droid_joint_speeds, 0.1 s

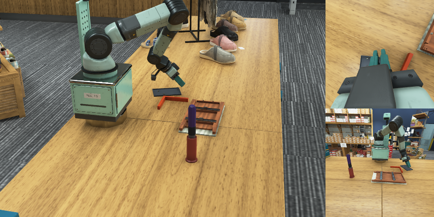R joints -25 67 41 125 39 -61 -41, 292 361 64, 53 35 -77, 55 -83 0, 10. Camera 688 -1697 901, -21 88 -43, 97 23 -1

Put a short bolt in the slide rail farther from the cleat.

[-0.59, 0.37, 0.03, -0.45, 0.34, -0.80, 0.46, 0.89]
